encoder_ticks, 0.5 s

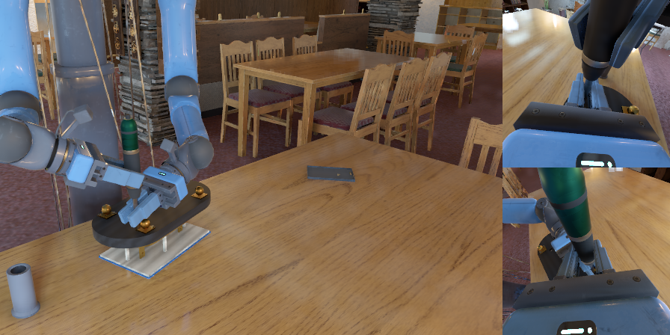R joints 13 12 92 65 -101 102, 524 -112 221, 12 89 -45, 99 -14 -2, 29. L joints -22 7 78 69 -47 102, 528 -125 139, 36 -88 -31, -92 -39 2, 14. Torso joints 724. Base. Camera 1292 -403 573, -74 55 -38, 58 81 3
2194,2185,3091,2792,901,3204,29,1799,2131,2932,2832,1518,3207,14,724,0,0,2048

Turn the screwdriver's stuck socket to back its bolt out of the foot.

2189,2185,3093,2782,907,3201,0,1791,2126,2933,2835,1557,3223,0,724,0,0,2048
